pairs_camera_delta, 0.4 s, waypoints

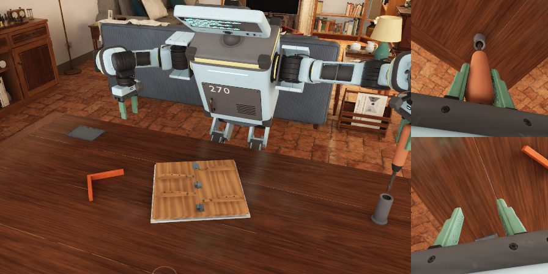R -299 -95 1370, 0 87 49, -50 42 -76, 54. L 560 14 975, -1 87 50, -10 -50 86, 32. Base. Camera 784, 1 -87 -50

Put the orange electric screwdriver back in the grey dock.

R: position x=+0 y=+0 z=+0 | L: position x=+1 y=+6 z=+5 grip=-31 | base forward=+0 left=+0 turn_left=+0.0
